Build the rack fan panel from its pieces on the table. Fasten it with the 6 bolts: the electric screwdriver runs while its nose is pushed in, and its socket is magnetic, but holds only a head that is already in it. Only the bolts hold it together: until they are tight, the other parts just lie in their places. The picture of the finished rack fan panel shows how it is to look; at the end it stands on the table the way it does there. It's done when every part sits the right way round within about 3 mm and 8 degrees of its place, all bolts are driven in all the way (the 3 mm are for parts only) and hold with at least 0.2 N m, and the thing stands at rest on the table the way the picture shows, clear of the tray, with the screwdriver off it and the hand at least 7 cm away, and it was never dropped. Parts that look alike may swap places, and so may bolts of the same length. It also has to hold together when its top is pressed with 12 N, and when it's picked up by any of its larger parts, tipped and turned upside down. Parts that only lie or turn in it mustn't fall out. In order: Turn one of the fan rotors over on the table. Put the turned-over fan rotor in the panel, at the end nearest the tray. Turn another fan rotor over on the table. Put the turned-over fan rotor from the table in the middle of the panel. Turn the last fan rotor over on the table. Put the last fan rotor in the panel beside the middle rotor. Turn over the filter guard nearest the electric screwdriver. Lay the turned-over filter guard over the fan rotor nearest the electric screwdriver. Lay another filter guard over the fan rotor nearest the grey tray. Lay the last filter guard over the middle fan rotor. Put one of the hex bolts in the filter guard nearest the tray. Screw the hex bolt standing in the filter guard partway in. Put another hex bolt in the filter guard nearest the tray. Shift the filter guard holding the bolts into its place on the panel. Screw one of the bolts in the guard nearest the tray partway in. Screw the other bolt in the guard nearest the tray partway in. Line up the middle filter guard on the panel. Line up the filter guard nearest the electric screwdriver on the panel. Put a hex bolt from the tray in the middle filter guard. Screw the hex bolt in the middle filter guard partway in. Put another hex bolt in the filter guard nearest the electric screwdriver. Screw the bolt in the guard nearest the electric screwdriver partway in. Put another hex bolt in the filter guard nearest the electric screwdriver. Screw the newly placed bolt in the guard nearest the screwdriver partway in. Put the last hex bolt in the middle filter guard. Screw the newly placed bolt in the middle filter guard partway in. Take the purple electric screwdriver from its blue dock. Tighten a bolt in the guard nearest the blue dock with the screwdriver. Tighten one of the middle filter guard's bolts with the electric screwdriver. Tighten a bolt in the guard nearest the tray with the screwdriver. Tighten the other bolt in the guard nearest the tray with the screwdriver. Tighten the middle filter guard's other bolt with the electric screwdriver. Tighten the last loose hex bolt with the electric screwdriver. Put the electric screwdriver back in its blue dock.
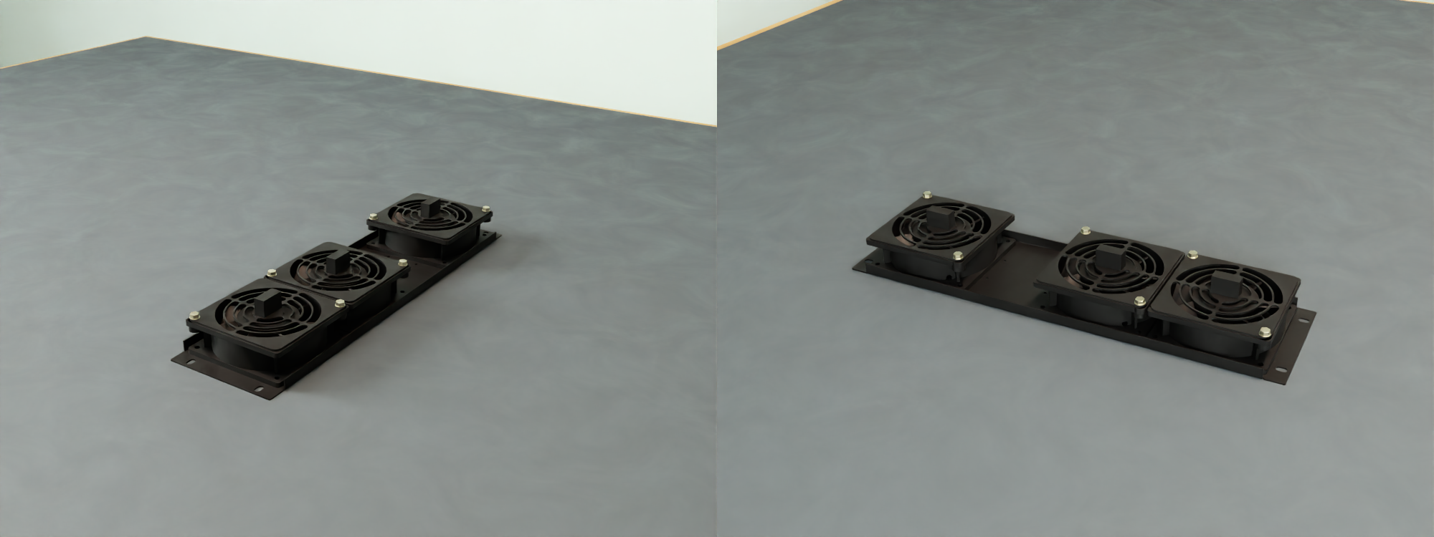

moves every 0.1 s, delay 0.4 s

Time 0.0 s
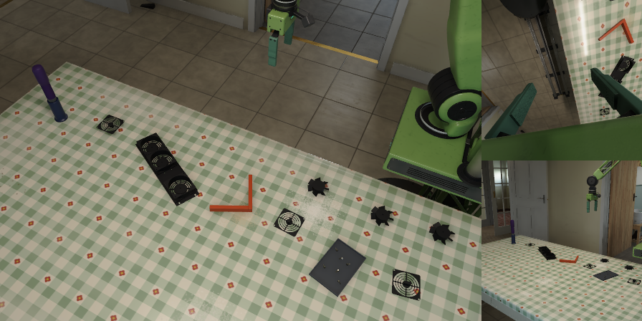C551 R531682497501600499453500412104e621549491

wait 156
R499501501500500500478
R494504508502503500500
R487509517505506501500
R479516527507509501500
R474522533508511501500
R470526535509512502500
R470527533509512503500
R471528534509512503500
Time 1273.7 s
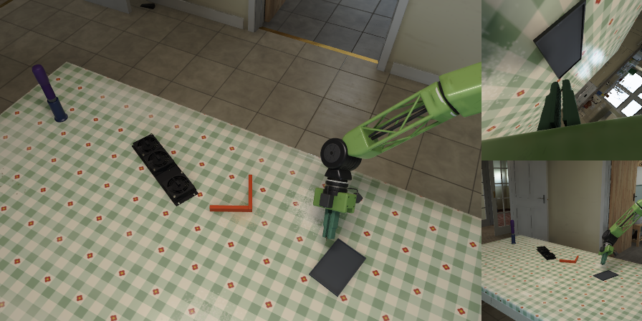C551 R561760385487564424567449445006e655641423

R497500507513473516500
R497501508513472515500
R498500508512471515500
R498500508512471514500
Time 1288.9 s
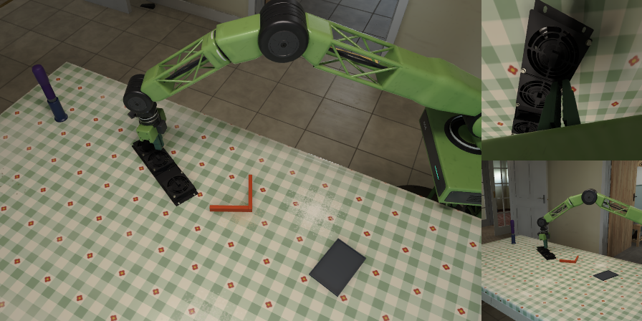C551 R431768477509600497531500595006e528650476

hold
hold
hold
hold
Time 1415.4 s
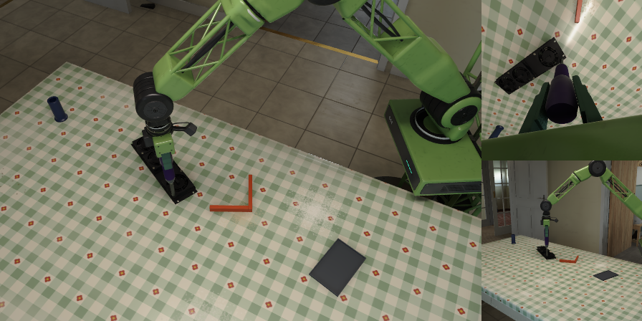C551 R449726430500600499530499404038e541596452

hold
hold
hold
hold
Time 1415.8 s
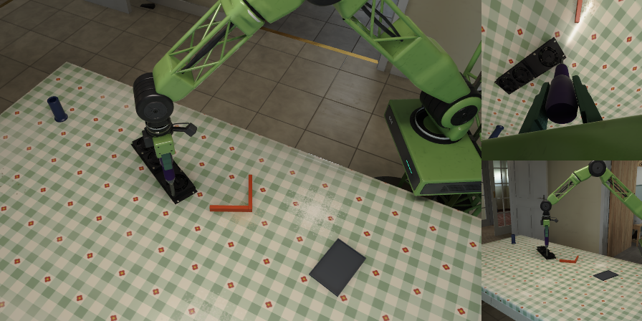C551 R449726430500600500530500404038e541597452

hold
hold
hold
hold
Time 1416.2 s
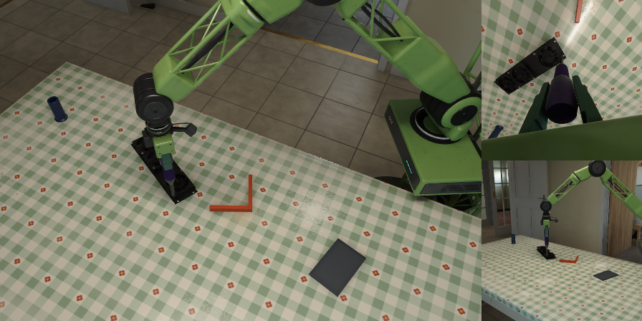C551 R449726430500600500530500405038e541597452

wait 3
R500501500
R500498502
R498499504497500498500
R495500507495500497500
R492501510494500495500
R491501513493500495500
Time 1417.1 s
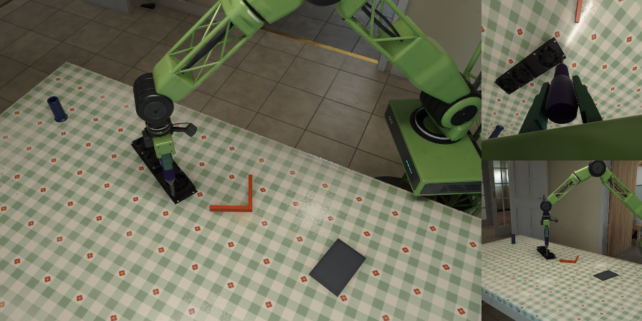C551 R449726430500600500530500404038e541597452

R489502514492500495500
R489503515493500495500
R489503515493500494500
R489504515493500495500
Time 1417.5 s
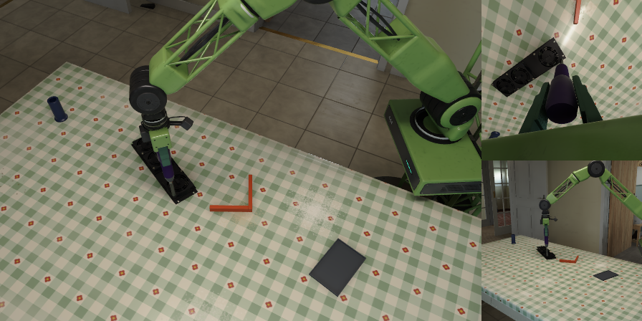C551 R447725433505600492530491405038e538598456

R488504515493500495500
R488504515494500495500
R490503514494500495500
R491503512495500496500
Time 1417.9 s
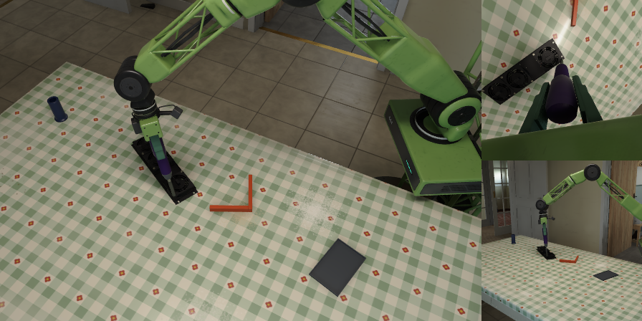C551 R443726438516596478528474407038e531605464

R494502508495500497500
R496501505496500497500
R497497504498500499500
R498496503
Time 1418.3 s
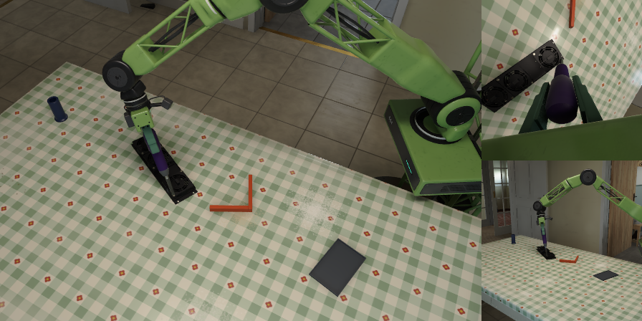C551 R439728444524591466525461411038e524613472

hold
R500498501
hold
hold
